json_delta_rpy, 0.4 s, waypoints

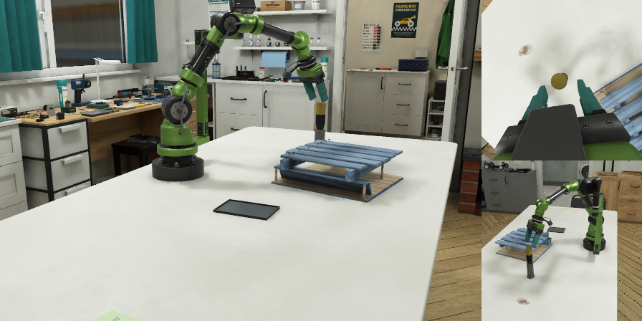R 331 450 224, 24 33 -91, 82 -57 1, 60. Camera 847 -1303 430, -42 88 -24, 90 43 0

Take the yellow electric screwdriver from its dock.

{"arm": {"position": {"x": 1.1, "y": 6.6, "z": -11.9}, "rotation": {"roll": 0.7, "pitch": -0.2, "yaw": -0.5}}}
